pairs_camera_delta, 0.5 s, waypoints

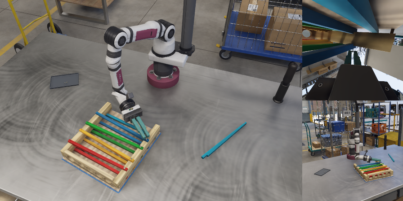R -24 140 1099, 48 71 -50, 87 -37 32, 6. Camera 1741, -2 -68 -73

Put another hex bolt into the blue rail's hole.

position x=-1 y=+3 z=+4 grip=-6
